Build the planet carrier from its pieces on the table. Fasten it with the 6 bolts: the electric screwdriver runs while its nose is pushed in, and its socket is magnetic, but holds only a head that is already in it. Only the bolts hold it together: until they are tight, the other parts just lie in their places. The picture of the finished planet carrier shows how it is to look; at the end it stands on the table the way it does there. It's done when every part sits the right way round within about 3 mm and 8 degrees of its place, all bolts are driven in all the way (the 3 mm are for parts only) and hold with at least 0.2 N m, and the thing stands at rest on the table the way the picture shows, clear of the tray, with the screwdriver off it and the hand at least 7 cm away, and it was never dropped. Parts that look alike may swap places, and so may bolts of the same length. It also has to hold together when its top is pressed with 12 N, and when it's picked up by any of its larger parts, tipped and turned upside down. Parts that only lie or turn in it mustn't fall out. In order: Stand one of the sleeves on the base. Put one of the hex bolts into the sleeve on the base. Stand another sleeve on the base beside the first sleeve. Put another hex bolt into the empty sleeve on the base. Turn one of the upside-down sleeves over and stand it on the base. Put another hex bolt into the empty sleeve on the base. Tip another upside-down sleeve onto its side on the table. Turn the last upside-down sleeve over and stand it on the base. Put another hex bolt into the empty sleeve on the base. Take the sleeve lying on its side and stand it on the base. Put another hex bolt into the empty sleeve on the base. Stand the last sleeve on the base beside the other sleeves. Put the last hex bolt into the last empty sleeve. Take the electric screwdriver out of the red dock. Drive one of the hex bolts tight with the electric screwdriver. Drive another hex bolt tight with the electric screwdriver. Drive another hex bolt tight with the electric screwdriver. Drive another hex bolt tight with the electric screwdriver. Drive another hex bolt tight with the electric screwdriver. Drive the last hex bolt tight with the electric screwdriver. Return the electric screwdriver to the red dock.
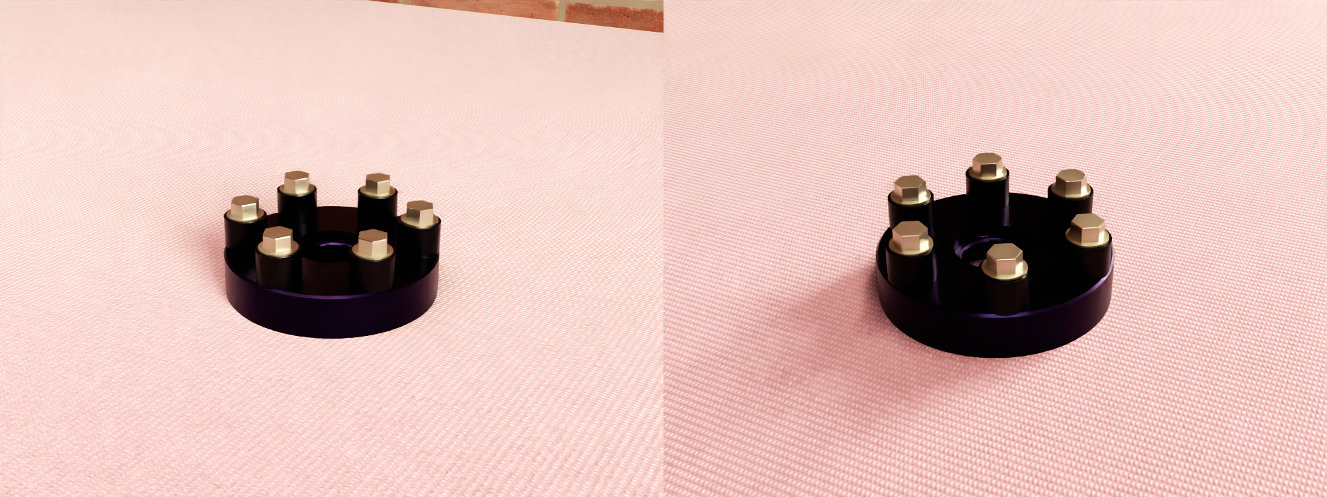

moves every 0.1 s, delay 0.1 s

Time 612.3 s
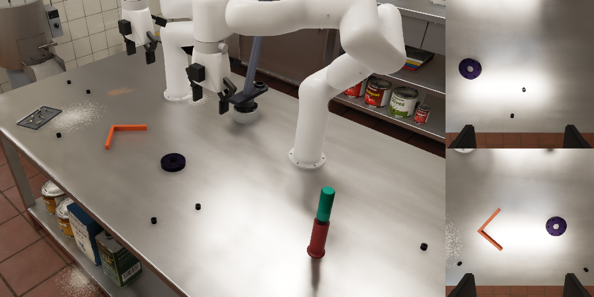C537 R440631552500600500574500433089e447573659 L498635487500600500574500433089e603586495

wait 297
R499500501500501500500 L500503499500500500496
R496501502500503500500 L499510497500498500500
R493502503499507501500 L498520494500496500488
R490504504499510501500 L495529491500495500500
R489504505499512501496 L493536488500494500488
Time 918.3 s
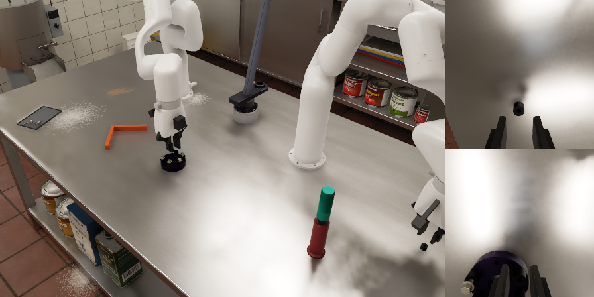C537 R463699532501600499568500574023e448576616 L641698436500600500439500579029e607579516

R484482501500487498500
R479486501499484498500
R477488501498482498500
R476491502499482498500
R476493502499482497500
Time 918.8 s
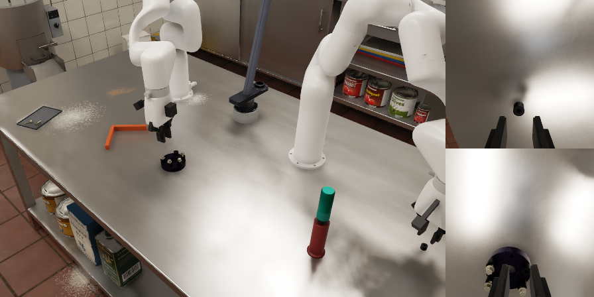C537 R455690532504600497549500587023e451574623 L641698436500600500439500579029e607579516

R476494501499481497500
R475495501499481498500
R475496502500481498500
R477496503500481497500
R475496502500481497500
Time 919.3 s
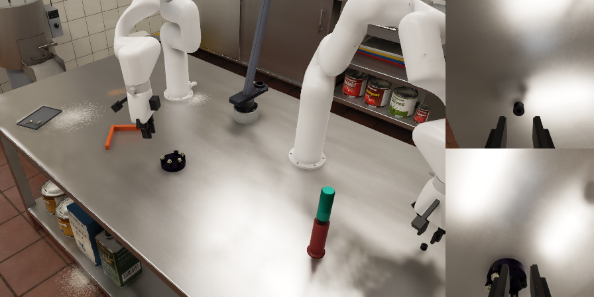C537 R443687533510600498517500599023e449573625 L641698436500600500439500579029e607579516

R475497503500481497500
R475497503500481498500
R475497503501482498500
R476496501501481497500e484504496
R476497502501481497503
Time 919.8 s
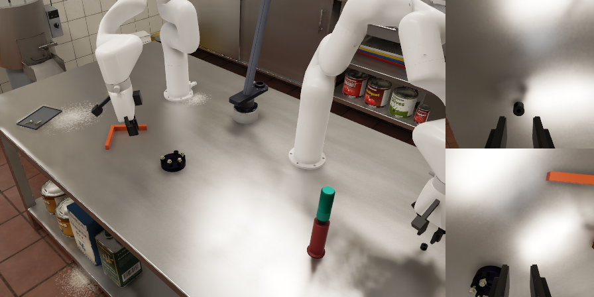C537 R430685534514599502482500598023e444574623 L641698436500600500439500579029e607579516

R476496502501481497500
R476496502501481498500
R473496503501482498495
R475496503502481498500
R476496504502481498500
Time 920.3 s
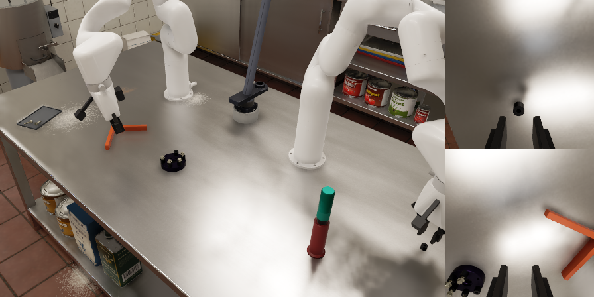C537 R416684535517598509450500587026e437577621 L641698436500600500439500579029e607579516

R476497505502481498500
R476498505502481498500
R478498504502481498500
R477499505502482498500
R476500506503482498500
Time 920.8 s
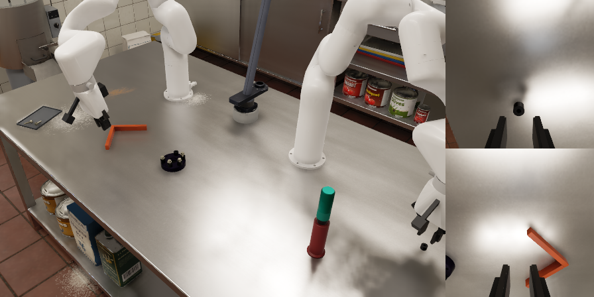C537 R403682537515597519422500562022e429581617 L641698436500600500439500579029e607579516

R477500506503481499500
R478501507503481499500
R478500507502481499500
R476500508503481499500
R476499508503481500500
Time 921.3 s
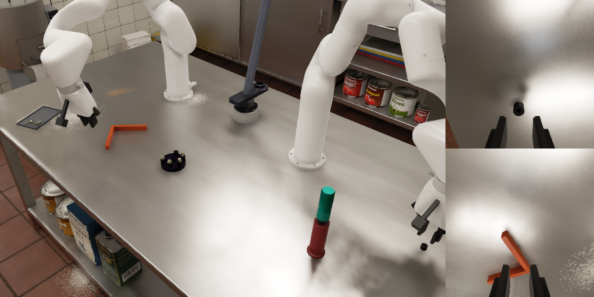C537 R392682540511596527406500535022e424584615 L641698436500600500439500579029e607579516

R477499507503481500500
R478500508502482500500
R478501509502481500500
R478502510503481500500e493503503
R479502510503481500503
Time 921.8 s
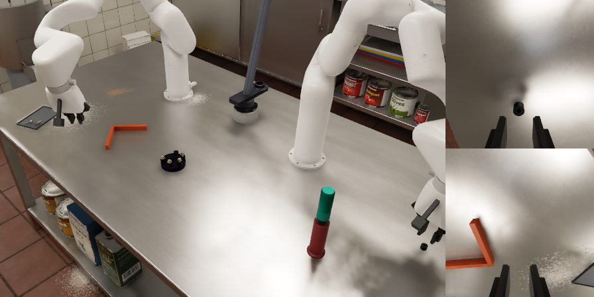C537 R379682545500594534400500498022e420586615 L641698436500600500439500579029e607579516

R478501510503482501500
R478501511503481501500
R479502512503481501495
R479502514502481501500
R479502512502481501500
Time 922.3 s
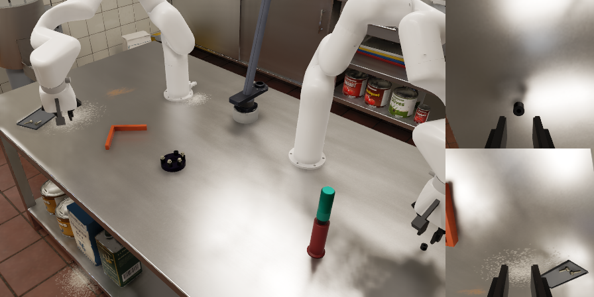C537 R367683550487592536407501464025e420585617 L641698436500600500439500579029e607579516

R479502512502482501506
R479503513502481502500
R479503513502481502500
R479504514502481502500
R476503515502481502500
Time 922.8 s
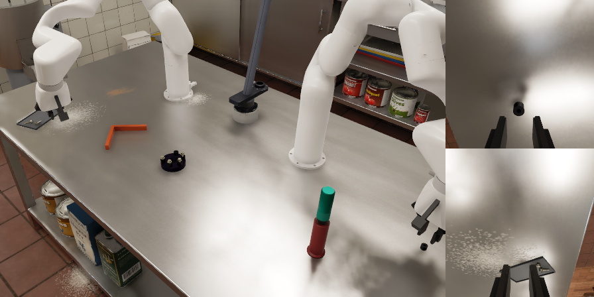C537 R357684556474591533422501437021e420584620 L641698436500600500439500579029e607579516

R476504515502481503500
R479505514501481502500
R480504514501481502500
R479504515501482503503
R481505515501481503500
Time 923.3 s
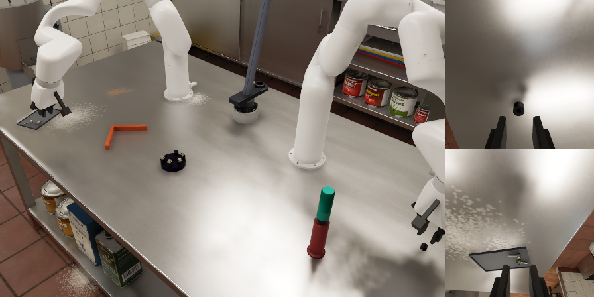C537 R345686563461589525447501415021e421582625 L641698436500600500439500579029e607579516

R481503514500481503500
R480503513500481503495
R481505513501481502500
R480505513500481502500
R480506513500481503505
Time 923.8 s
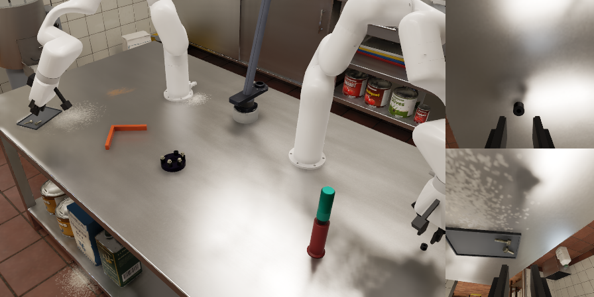C537 R335688570450586511479501402023e421580630 L641698436500600500439500579029e607579516

R480507513500481503500
R480507513499481503500
R480508516499482502500e485508515
R482508514499483502500
R484508512499485502500
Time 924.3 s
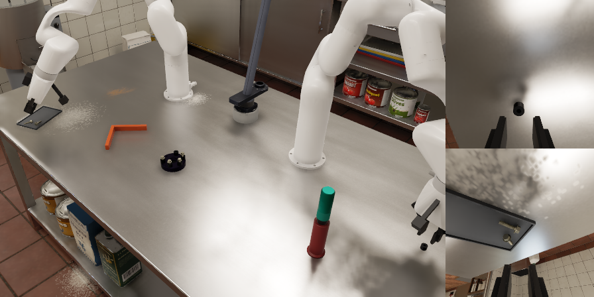C537 R325692577446584493513500401019e416583636 L641698436500600500439500579029e607579516

R487509510499488502500
R491509507499492501500
R495509503500494501500
R498507501
hold
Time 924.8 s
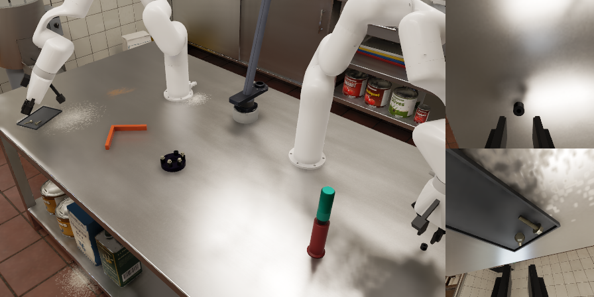C537 R319696581446582482532500405019e409587640 L641698436500600500439500579029e607579516

hold
hold
hold
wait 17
R500501499
R500507499
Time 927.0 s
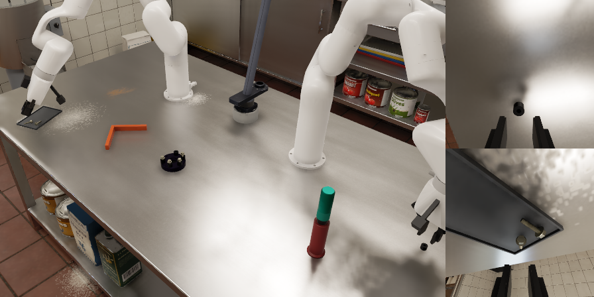C537 R319697581446582481533500406019e409587639 L641698436500600500439500579029e607579516

R500513499
R500515500
R499512499
R500511500
R501511500
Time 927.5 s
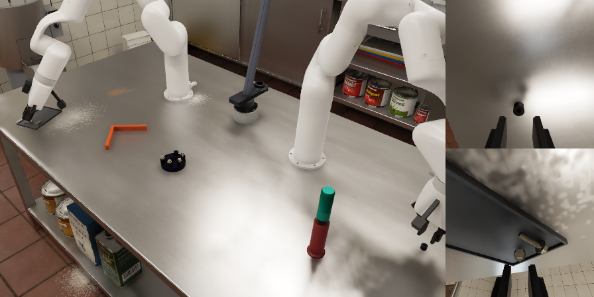C537 R319703580446582481533500406019e406590639 L641698436500600500439500579029e607579516

R499506500
R500505499
hold
R500501500
hold
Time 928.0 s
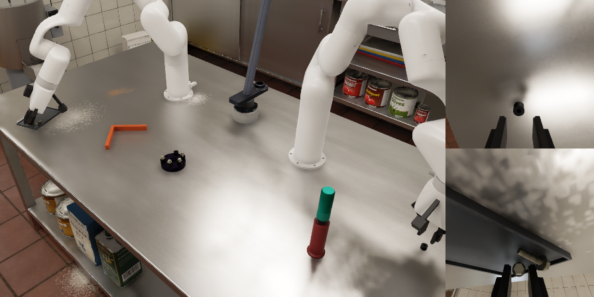C537 R319706580446582481533500406019e403592639 L641698436500600500439500579029e607579516

R500500500500500500481
hold
hold
hold
hold
hold
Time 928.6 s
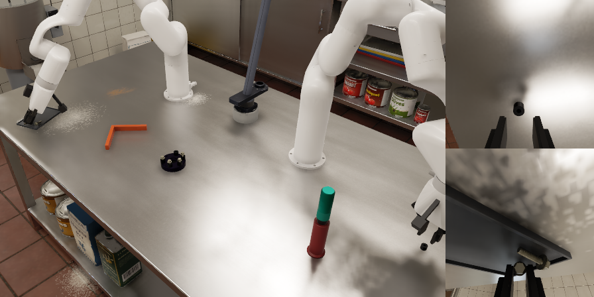C537 R319706580446582481533500406013e403592639 L641698436500600500439500579029e607579516

hold
hold
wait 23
R500498500 L500502500
R500491501 L500508499
R502482500500500499500 L501514499
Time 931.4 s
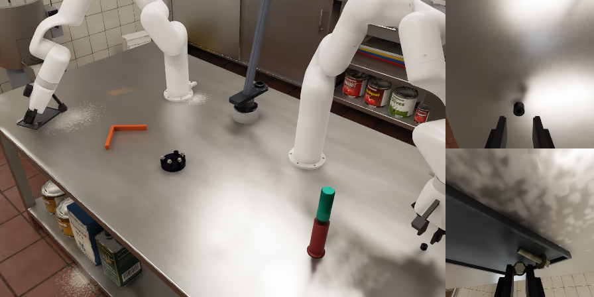C537 R319706580446582481533500406013e404592638 L641699436500600500439500579029e607579516

R508474497500501498500 L501516499
R517472493501503496500 L501515500
R528472488502505492500 L500513500e505504493
R538476487503506489500 L500510500
R548484486503507486500 L500508500
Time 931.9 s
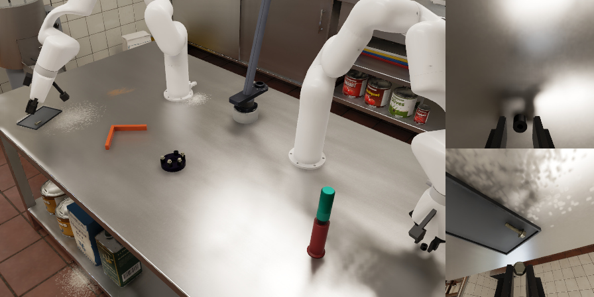C537 R327692577453587486528500404013e414583639 L642706435500600500439500579029e612582514

R551487484503508486500 L499507500500499500479
R552489483504509484500
R551488483503509484500
R553488481502509484500
R553490481502509484500
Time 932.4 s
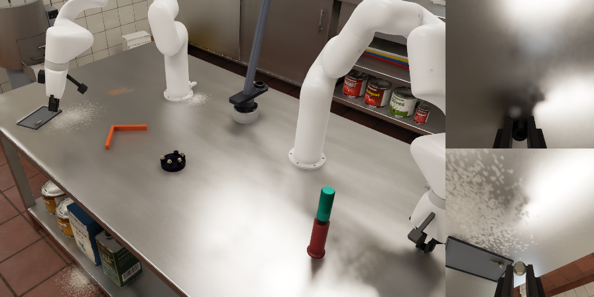C537 R354686570475597496514500401013e430575637 L641709435500600500438500578016e613583513

R553492480501509484500
R554492478500509483500
R555494479500509483500
R553496480500509484500
R555497477499509484500
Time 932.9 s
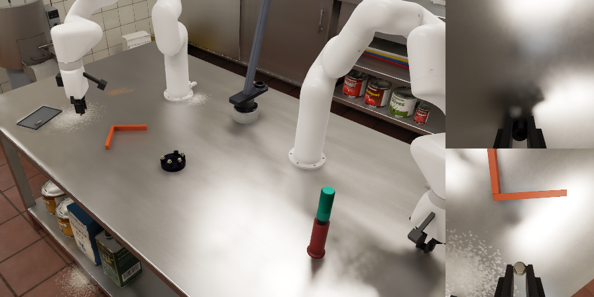C537 R382682561503600500498500400013e440573634 L641709435500600500438500578016e613583513

R553499477499509484500
R553502477498509483500e492502500
R552505478497509483500
R551506481497509484500
R551505481496509485500
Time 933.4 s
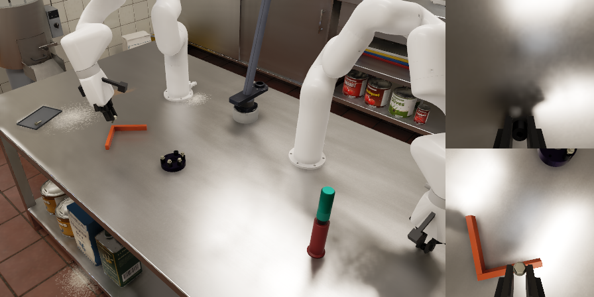C537 R411683550531595495483500401013e440573633 L641709435500600500438500578016e613583513

R551506481496509485500
R552508479495509484500
R553509479494509484500
R554510479494509485500e479506499
R551511480494509487500
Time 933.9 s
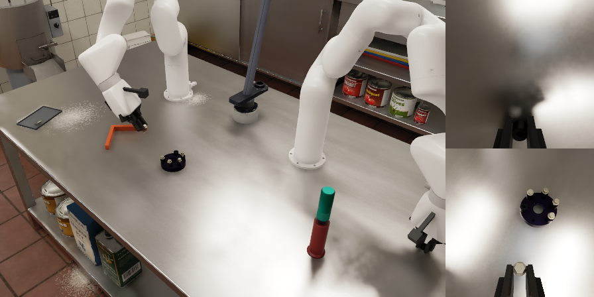C537 R438687541554582482468500405013e437574632 L641709435500600500438500578016e613583513

R544513483495508489500
R535516487495506491500
R525517490496505493500
R511515494
R503511496499502499500
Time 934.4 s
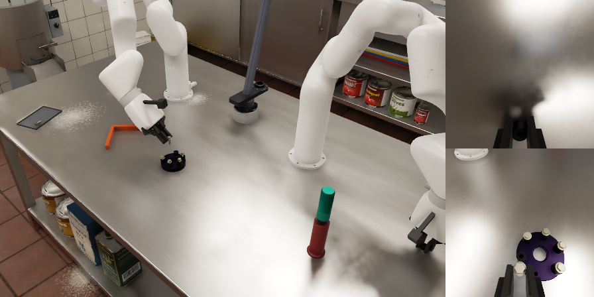C537 R458695534565570471459501409013e422581628 L641709435500600500438500579016e613583513

hold
hold
R500500500
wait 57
R501500500
R502501499
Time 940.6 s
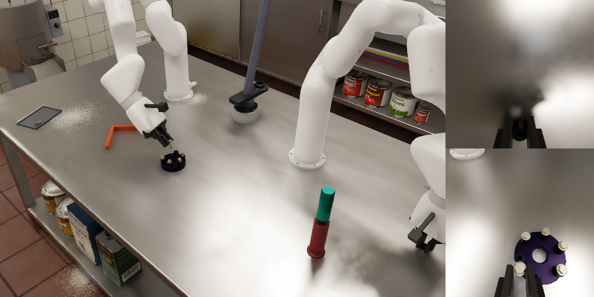C537 R458697534565570470458500409013e418583626 L641709435500600500438500578016e613583513

R504501498
R504501497
R504501497
R504502497
R504502497
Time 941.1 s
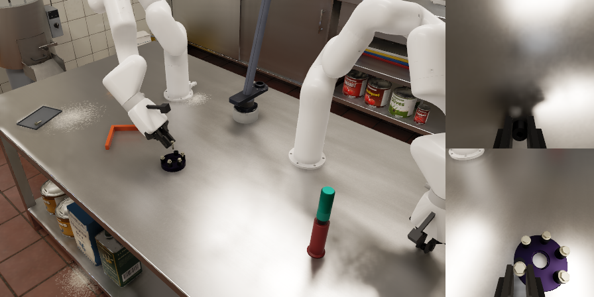C537 R460697533565570470458500409013e418584625 L641709435500600500438500578016e613583513

R503502498
R504502499
R503502499
R503502499
R500502499
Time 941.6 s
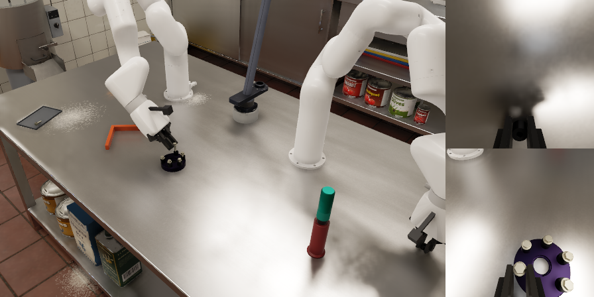C537 R462698532565570470458500409013e417585624 L641709435500600500438500578016e613583513

R500502500
R500501500
R500500500
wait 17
R501500500
R501500501
R502500501
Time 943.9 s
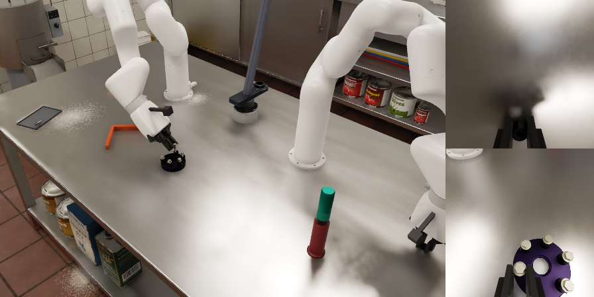C537 R462699531565570470458500409013e416585623 L641709435500600500438500578016e613583513

hold
R501500500
R501501500
hold
R500500500
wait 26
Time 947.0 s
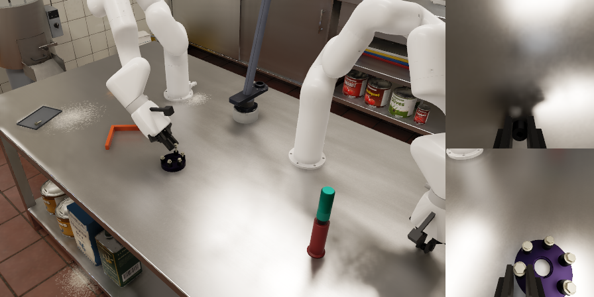C537 R462699532565570470458500409013e416585623 L641709435500600500438500578016e613583513

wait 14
R499500499
R498501499
R499501499
hold
R502500501
R501500502
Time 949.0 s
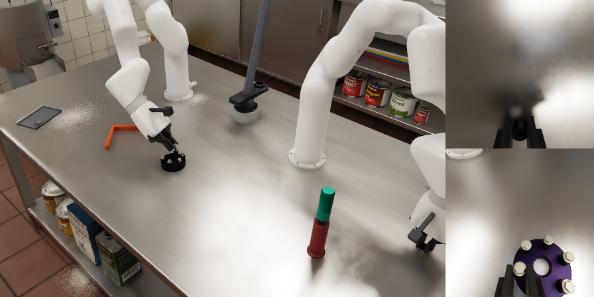C537 R462699531565570470458500409013e416585623 L641709435500600500438500578016e613583513

hold
R499499501
R499500501
R498500500
R498500499
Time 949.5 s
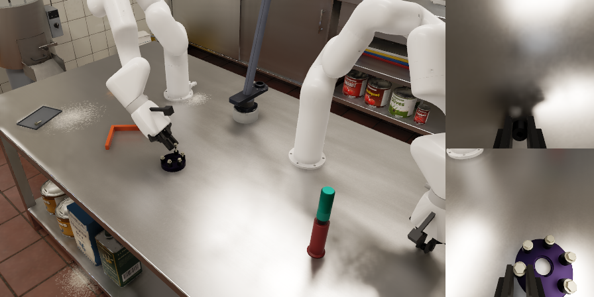C537 R462699532565570470458500409013e416585623 L641709435500600500438500578016e613583513

R499499498
R500500498
hold
hold
R501499501
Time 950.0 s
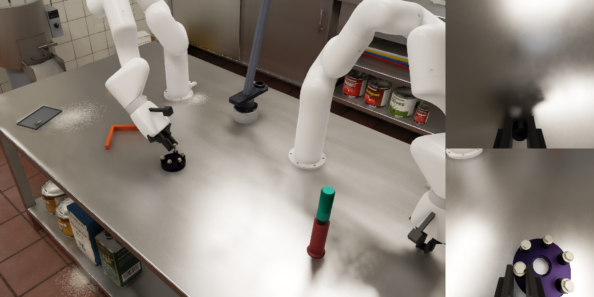C537 R462699531565570470458500409013e416585623 L641709435500600500438500578016e613583513

R502500501
hold
R502501501
R501501501
R501502501
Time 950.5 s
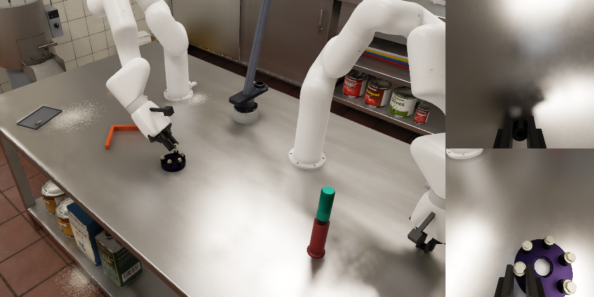C537 R462699532565570470458500409013e416585623 L641709435500600500438500578016e613583513

R500503500
R499505499
R499506499
R498506499
R499504500
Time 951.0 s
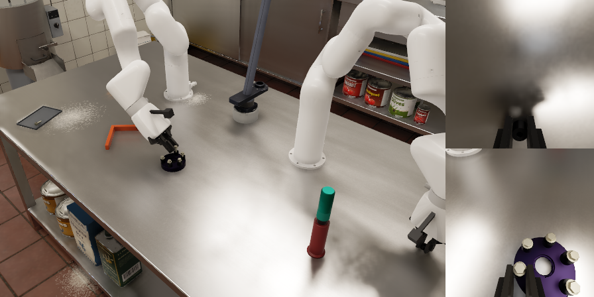C537 R462702532565570470458500409013e414587622 L641709435500600500438500578016e613583513

hold
R500501500
hold
hold
hold
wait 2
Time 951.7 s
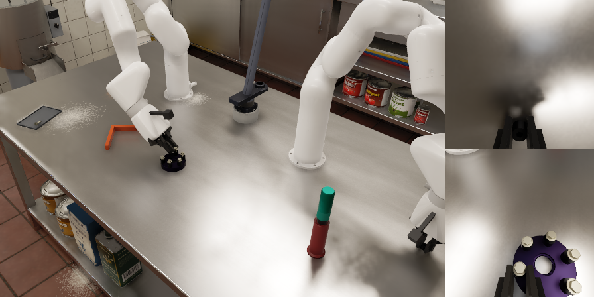C537 R462702532565570470458500409013e414588621 L641709435500600500438500578016e613583513

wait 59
R500500500500500500514 L500496500
R500500500500500500505 L500488499
L500477499
L498468499
L495459501
L490452501
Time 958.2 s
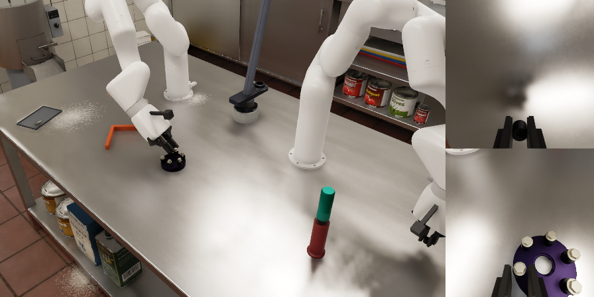C537 R462702532565570470458500409018e414588621 L641700435500600499438501578016e608580516

R500496500 L486448503
R501488500 L481449506
R498479500 L474455509501499501500
R494474501501501501500 L466461510e437496510
R482475501503504504500 L458469511501499501500
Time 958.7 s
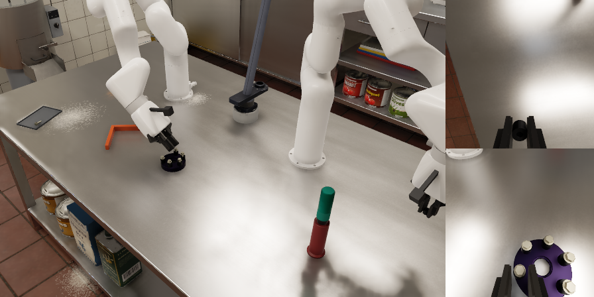C537 R462698532565570470458500409018e417585624 L633675437500600499438501578016e582572521

R468478502505508507500 L453475513
R456483502506511509500 L449485515501498501500e448510522
R451487502507512510500 L447492517
R449489501508512510500 L445496517
R449491502509513509500 L446497514500499501500
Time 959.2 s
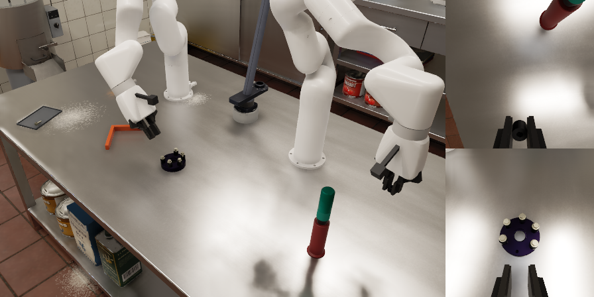C537 R445687532550580467445500417018e437574631 L608664443500600500436500577016e552576531

R451491502509512509500 L445496514500498501500e473517532
R450493502510513510500 L443496515
R450495504510513509500 L447497517501498501500
R453495504511513509500 L448499519
R452495507511513508500 L451500520500499500500
